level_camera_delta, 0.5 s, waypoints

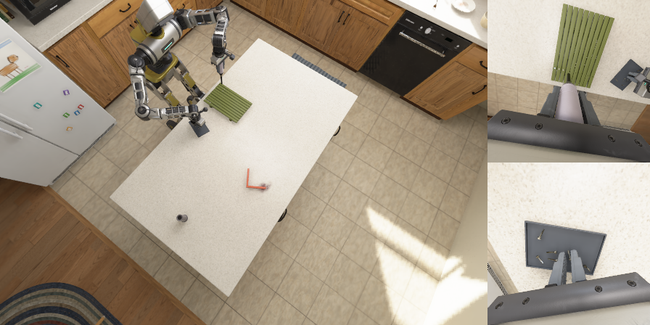R -275 1335 689, 0 100 0, 83 0 -56, 10. L -110 1068 960, -1 100 0, -59 0 -81, 34. Base. Camera 1364, 3 95 30, 100 -4 0

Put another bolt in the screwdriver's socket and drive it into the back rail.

R500514499500501500500 L500499500500500500490 B500500500
